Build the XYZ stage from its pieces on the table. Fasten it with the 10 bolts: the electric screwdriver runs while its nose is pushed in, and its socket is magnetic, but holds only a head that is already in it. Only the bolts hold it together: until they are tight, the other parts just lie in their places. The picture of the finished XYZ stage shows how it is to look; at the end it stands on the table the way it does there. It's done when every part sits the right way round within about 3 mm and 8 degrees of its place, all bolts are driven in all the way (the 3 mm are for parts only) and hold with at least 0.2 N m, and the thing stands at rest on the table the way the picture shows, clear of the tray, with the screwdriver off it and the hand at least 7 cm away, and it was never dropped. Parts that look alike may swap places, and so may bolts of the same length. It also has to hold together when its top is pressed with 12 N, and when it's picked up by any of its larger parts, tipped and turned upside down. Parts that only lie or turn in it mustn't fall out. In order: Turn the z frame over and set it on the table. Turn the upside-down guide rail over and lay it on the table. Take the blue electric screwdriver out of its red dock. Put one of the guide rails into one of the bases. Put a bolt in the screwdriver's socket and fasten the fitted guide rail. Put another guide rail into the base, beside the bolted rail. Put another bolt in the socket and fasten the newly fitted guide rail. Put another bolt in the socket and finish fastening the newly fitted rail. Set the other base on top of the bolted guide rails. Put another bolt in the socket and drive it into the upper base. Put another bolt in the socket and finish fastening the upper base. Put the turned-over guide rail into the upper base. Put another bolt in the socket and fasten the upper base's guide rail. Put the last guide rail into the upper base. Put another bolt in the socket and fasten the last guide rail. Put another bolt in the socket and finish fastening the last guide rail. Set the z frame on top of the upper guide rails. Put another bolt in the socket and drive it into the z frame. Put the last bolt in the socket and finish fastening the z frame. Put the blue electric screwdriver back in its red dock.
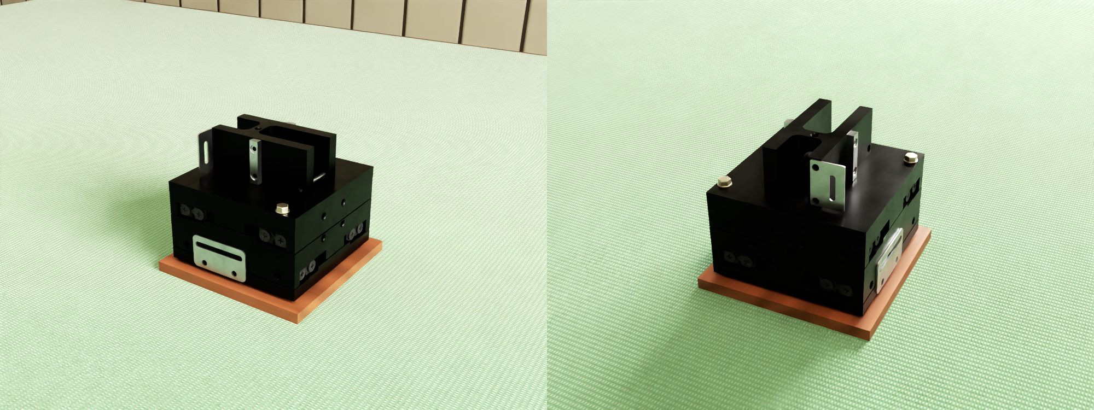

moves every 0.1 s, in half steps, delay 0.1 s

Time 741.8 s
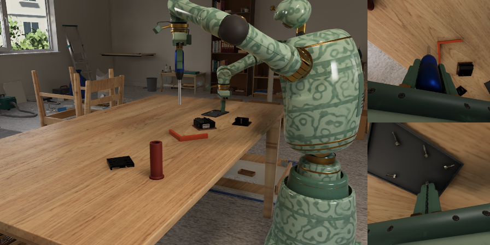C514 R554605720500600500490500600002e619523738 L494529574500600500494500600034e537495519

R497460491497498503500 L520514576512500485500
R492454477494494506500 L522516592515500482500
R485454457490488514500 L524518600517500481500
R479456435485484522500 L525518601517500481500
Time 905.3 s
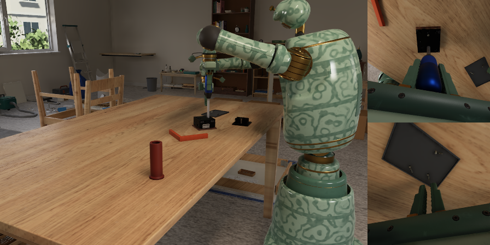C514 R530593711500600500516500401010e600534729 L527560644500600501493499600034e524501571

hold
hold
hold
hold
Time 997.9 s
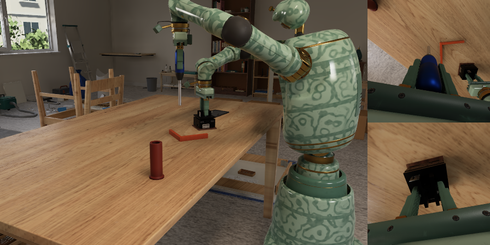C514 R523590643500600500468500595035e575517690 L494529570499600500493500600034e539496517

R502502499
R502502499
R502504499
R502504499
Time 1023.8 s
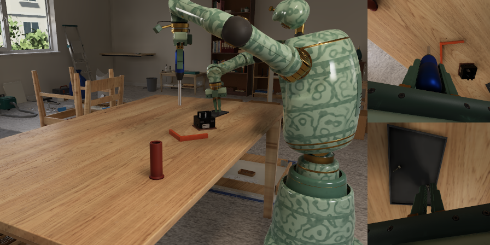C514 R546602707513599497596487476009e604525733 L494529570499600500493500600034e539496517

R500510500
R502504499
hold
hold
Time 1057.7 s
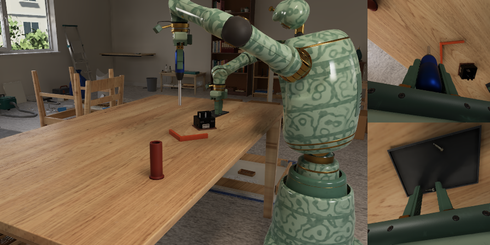C514 R546604705500600500559500580028e607523735 L494529570499600500493500600034e539496517

R500504500500500500497
hold
hold
R502500499500500500497
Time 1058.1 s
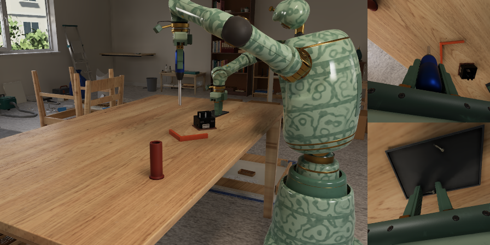C514 R546605705501600500559500580027e606523735 L495529570499600500493500600034e539496517

hold
R502500499500500500497
hold
R502500499500500500497
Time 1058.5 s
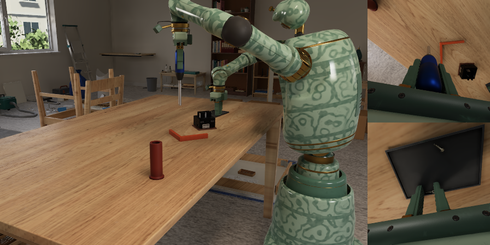C514 R546605705501600500559500580021e606523735 L494529570499600500493500600034e539496517

hold
R503500501500500500497
hold
R503500501500500500497
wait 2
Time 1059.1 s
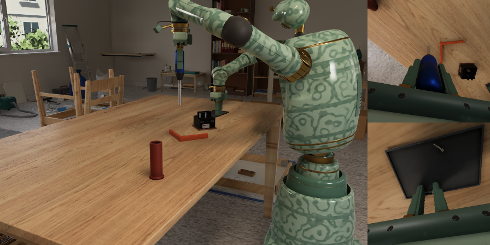C514 R547605705500600500559500580018e607523735 L494529570499600500493500600034e539496517

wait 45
R500500500
R498498501
R495498504
R493496505
R492496507
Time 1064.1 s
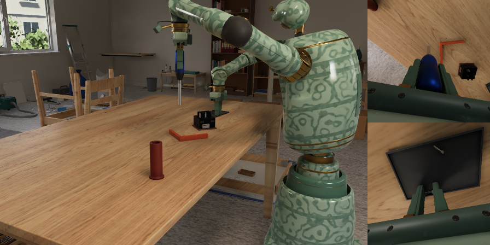C514 R546605706501600500560500580018e606523735 L494529570499600500493500600034e539496517

R488496508
R489498510
R489500510
R490500508
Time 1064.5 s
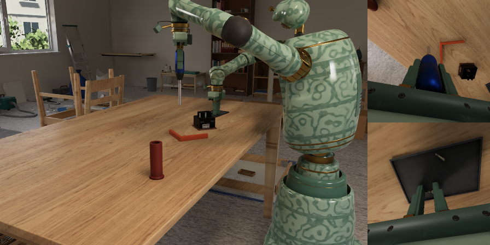C514 R543605707501600500559500580018e605523734 L494529570499600500493500600034e539496517

R491500505
R493500505
hold
hold
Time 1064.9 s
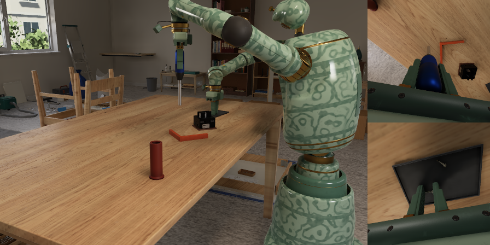C514 R541605709501600500559500580018e604524733 L494529570499600500493500600034e539496517

R502500499500500500508
hold
hold
R500498500
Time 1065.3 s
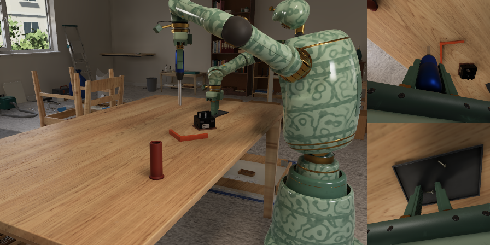C514 R541605709501600500559500580026e604524733 L494529570499600500493500600034e539496517

hold
R500496500
R502492499500502500500
R502486499500508500500
R502482499500518500497
R501478497500536500507
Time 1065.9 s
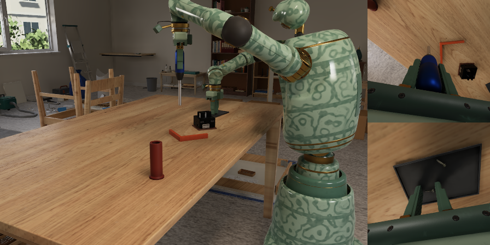C514 R541604708501600500561499579026e604523733 L494529570499600500493500600034e539496517

R502478495500554500496
R502478495500572500500
R503480497500582500497
R503482497500590500500
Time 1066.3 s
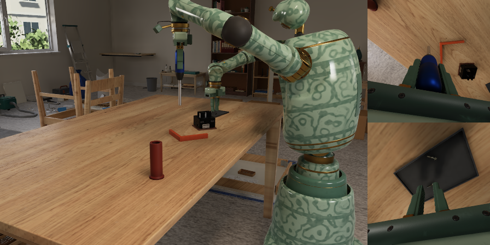C514 R541600708501600500585499552019e605522734 L494529570499600500493500600034e539496517

R502484495500592500497
R502484495500592500500
R503484497500588500497
R503484497500578500500
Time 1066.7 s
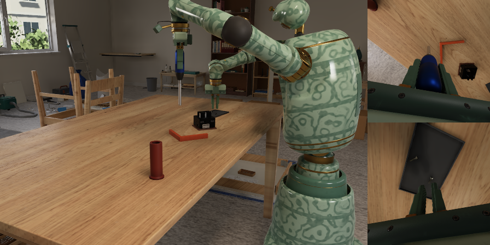C514 R542596707501600500599499489012e606523734 L494529570499600500493500600034e539496517

R501486497500566500500e502496499
R501490497500548500500
R502494499500530500500
R502498499500514500500
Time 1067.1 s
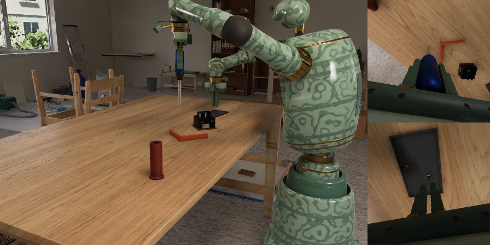C514 R542594707500600500583500444009e607523734 L494529570499600500493500600034e539496517

hold
hold
hold
hold
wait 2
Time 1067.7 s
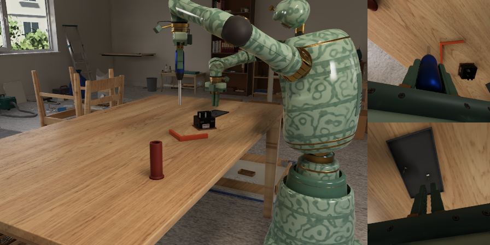C514 R542594706500600500579500439009e607523735 L494529570499600500493500600034e539496517

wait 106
R502502499
R502508499500502500500
R500516500
R500520500500502500500
R501524497500502500500
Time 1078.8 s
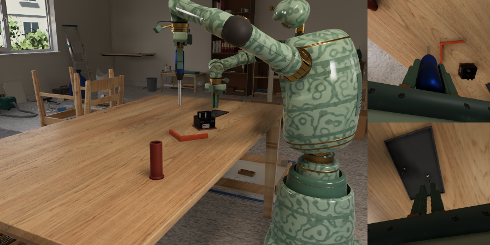C514 R542596706500600500579499438009e606524734 L494529570499600500493500600034e539496517

R501526497500504500500
R500528500
R502528499
R502522499
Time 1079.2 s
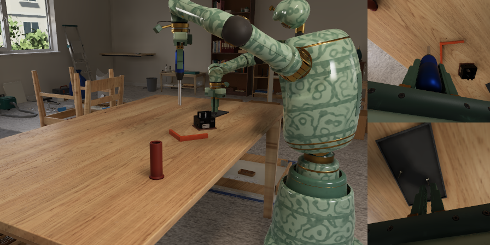C514 R542602706501600500577499437009e606527734 L494529570499600500493500600034e539496517

R502518499
R500510500
R502506499
hold
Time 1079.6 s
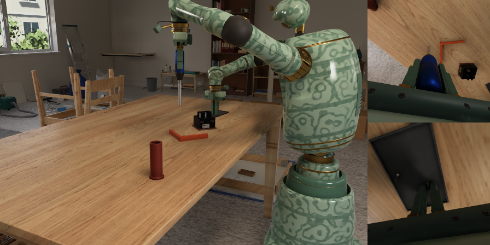C514 R541605706501600500577499437009e605530733 L494529570499600500493500600034e539496517

hold
R502500499500500500497
hold
R502500499500500500497
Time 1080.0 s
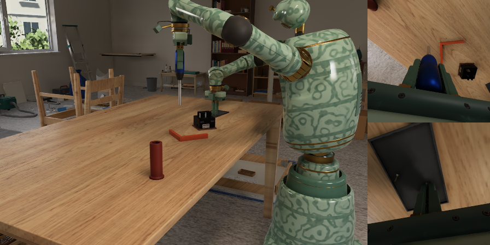C514 R542605706501600500577499437003e605530733 L494529570499600500493500600034e539496517

hold
hold
R502500499500500500505
hold
hold
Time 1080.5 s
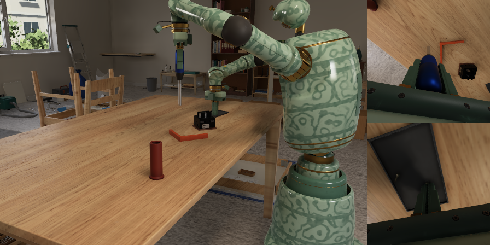C514 R542605706500600500577500437002e605530733 L494529570499600500493500600034e539496517

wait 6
R500496500 L503500509502500499500
R500494500 L507502521503500497500
R500484500 L510506539506500492500
R501472497501498502500 L512510559509500488500
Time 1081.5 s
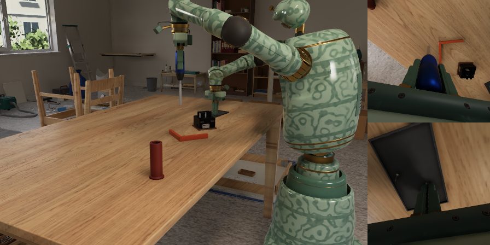C514 R542605706501600500577499437002e605530733 L495530572500600501493499600034e539496518

R500460494499488503500 L517516579514500485500
R500454487496476506500 L524520593517500481500
R497456473493456511500 L527522601517500481500
R495462461491440516500 L528520603517500481500
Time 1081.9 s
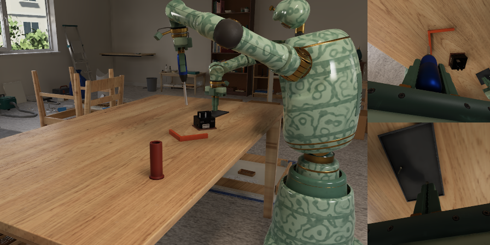C514 R541598705498600499583501444002e607526735 L498534587511599509492492599034e533498526

R492470452491426522500 L527520601519500481500
R492474448493416528500 L527520601519500481500
R492476446496414531500e514494510 L526518599518500479500
R493476445499414532500 L524518600518500479500
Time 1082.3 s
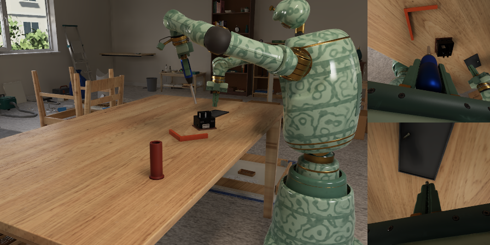C514 R540591695486598489599513491002e610524736 L503539608525595521491481598034e526503537

R493476443502414535500 L519514591517498481500
R493476443505416539500 L517510579514498486500
R495476444508418542500 L516506558511500490500
R495476444512418545500 L511504538506500494500
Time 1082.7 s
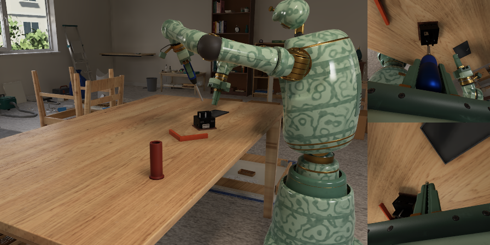C514 R538587684473593477580535549002e612524738 L507542627537588531487472595034e522509549

R495476444514420546500 L505500520503500497500
R493474443517424549500e503496501 L502498506
R493474443520426552500 L502496499502500499500
R495474444523428553500
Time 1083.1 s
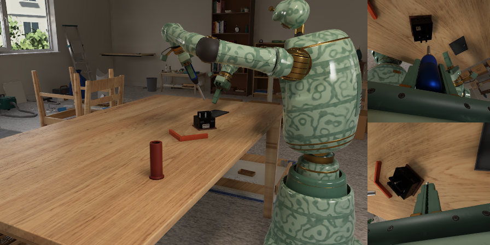C514 R537582672459585466525546585002e613524738 L509543633540585533486470594034e521511552

R498476446526430555500
R497476448528434556500
R493482450527442552500 L501498497
R487490452524454545500e481500488
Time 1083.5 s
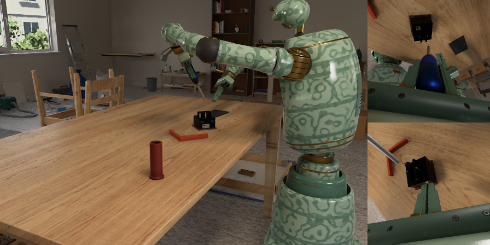C514 R535577661447573457463526589002e612524738 L509543633540585534486469594034e521511552

R482502455518468532500
R477512464512480521500
R474522473504490511500
R476524479
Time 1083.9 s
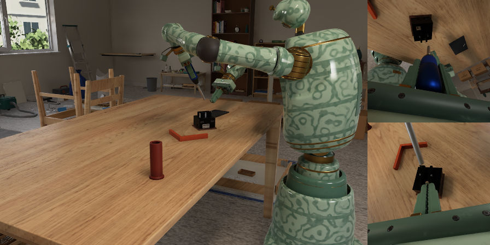C514 R532577652442566452438502578002e607525734 L509543632540585534486469594034e521511552

R481520483
R488512489
R495506493
hold
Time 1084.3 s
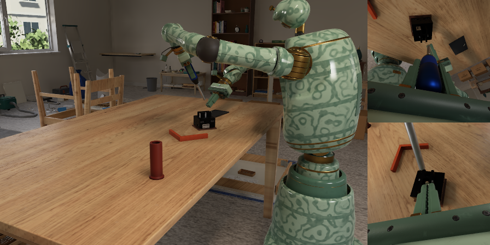C514 R527582648441565451436501577002e602529731 L509543633540585534486469594034e521511552

hold
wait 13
R500498500
R499494498
R498488494
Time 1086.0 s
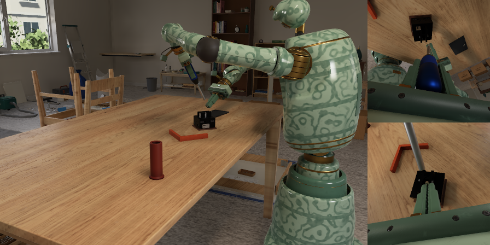C514 R527582648441565451437501577002e602530731 L509543633540585534486469594034e521511552

R495482491
R492480490
R492478490e487480494
R491478493
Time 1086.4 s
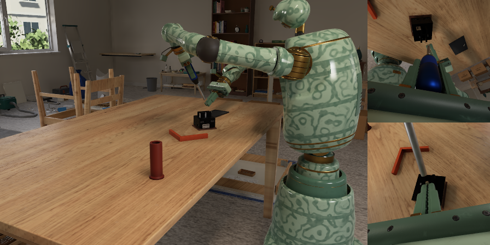C514 R526579647441565451437501577002e601528730 L509543633540585534486469594034e521511552

R494482494
R494482496
R496484495501500502500
R495484493 L503500501
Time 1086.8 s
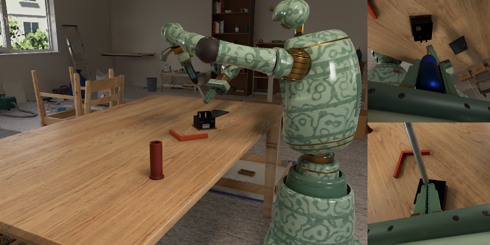C514 R524576646442565451437501578002e599525729 L509543632540585534486469594034e521511552

R496486495
R497486497
hold
hold
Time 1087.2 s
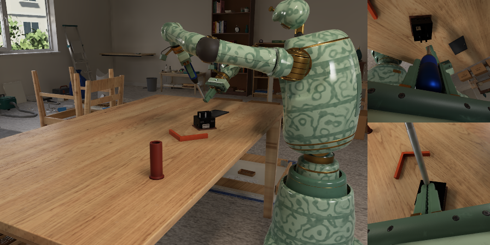C514 R524575645442566452437501578002e598524728 L508542632540585534486469594034e521511552

R499496498
R502500499
R504502501
R505502502
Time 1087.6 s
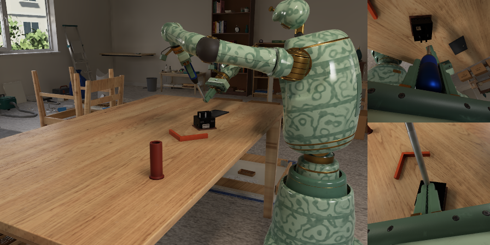C514 R524575645441565452437501578001e598524728 L508542632540585534486469594034e521511552

R503502503
hold
hold
R502498499
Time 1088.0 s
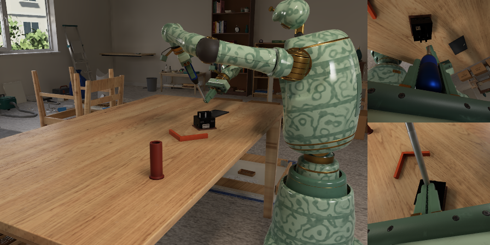C514 R524575646441565451437500577001e599525729 L509543633540585534486469594034e521511552

hold
hold
hold
hold
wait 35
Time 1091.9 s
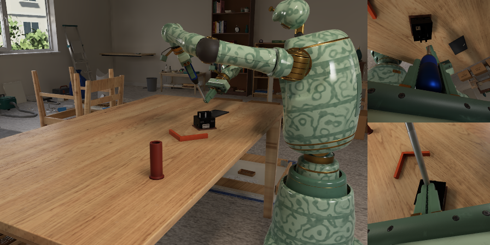C514 R524575646441565451437501577001e599525729 L509543633540585534486469594034e521511552

hold
hold
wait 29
R502500499500500500514
R502500499500500500510
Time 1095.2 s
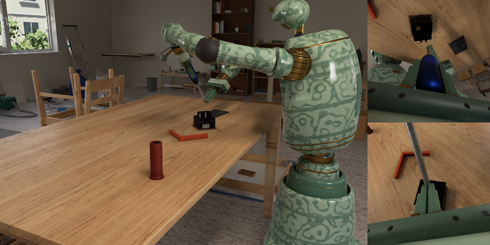C514 R524575646441565451437501577001e599525729 L509543633540585534486469594034e521511552

hold
R503496501
R506492504
R512486511
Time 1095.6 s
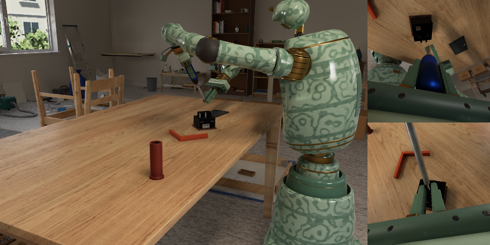C514 R524575646441565451437501577011e599525729 L509543633540585534486469594034e521511552

R519482517499502498500
R521482524495508491503
R521484529490516484500
R516492539482530472495e525488517 L503498503499500503500
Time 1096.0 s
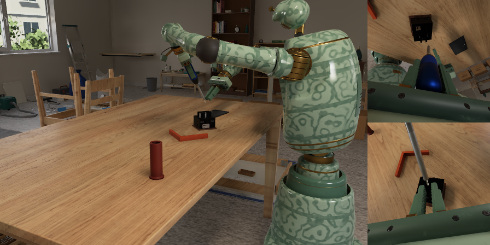C514 R527572649442565452439503579015e603523732 L509543633540585534486469594034e521511552

R512502547473542461500 L503498508496500506500
R508510554468552452500 L505498515491500512500
R507514557469562447500 L507498521486500515500
R509512561468568446500 L508500529482500521500
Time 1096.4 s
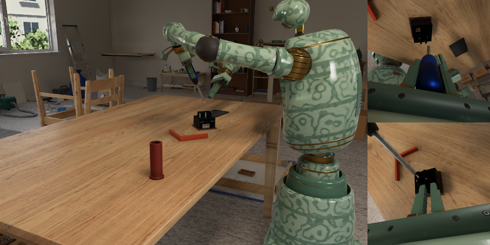C514 R530572659447572456467531589009e608522735 L509543634536588531487472595034e521510554

R509512561469570447500e513496508 L509500533480500526500
R509514562471572449500 L510498535478500529500
R508514565474576450500 L510496535478500529500
R507514563477578453500 L511498532480500526500
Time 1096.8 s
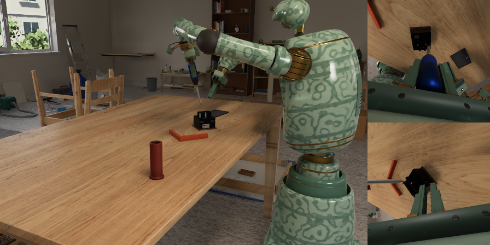C514 R531575671456582463529552581009e611523737 L511544641520596518491484598034e523503564

R504516560480578454500 L511500530481500524500
R504516560483580457500 L508504523483500519500
R506516559485582458500 L506510517488500515500
R507514561487582462500 L503518509494500508500
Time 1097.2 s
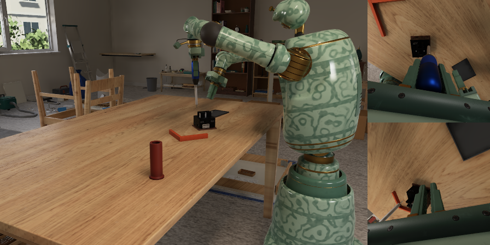C514 R532579684467590472581543540009e612523738 L512545647503600503493497600034e526497575

R506512559489584463500e494488496 L503522503
R507512561492586465500 L502524499
R506512559495586468500 L502520499
R507512561498588469500 L503514501
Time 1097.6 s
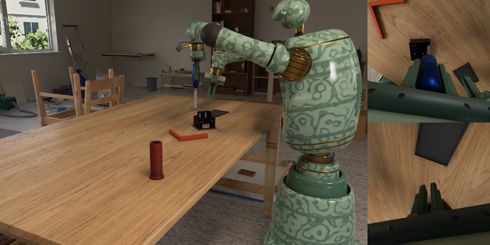C514 R533582697478596481596518481009e611521737 L513550649499600501493499600034e526499577

R507512561500588470500 L501508502
R507512561501590474500
R508512559505588477500
R510516552508580480500
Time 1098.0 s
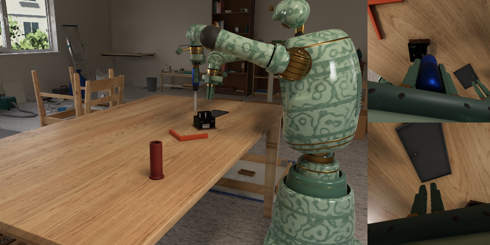C514 R534585710490599491567500426009e609521736 L512552649499600501493499600034e525500577

R506522542509568484500
R504528530507548489500
R503528520504530494500
R504524511503516497500
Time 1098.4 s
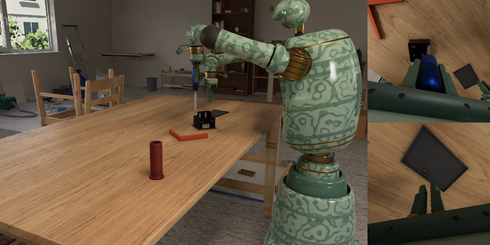C514 R535589720499600499523499403009e606523734 L512552649499600501493499600034e525500577

R501518504502506499500
hold
hold
R502498499
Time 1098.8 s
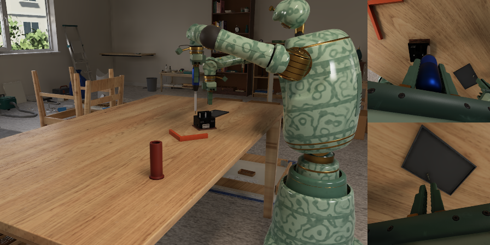C514 R535594721501600500516500401009e605525734 L513552649499600501493499600034e525500577

hold
hold
hold
hold
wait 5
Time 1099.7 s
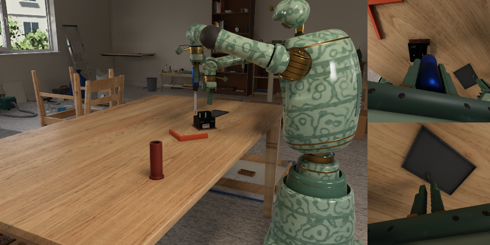C514 R535594721501600500516500401009e605525734 L513552649499600501493499600034e525500577

hold
hold
hold
hold
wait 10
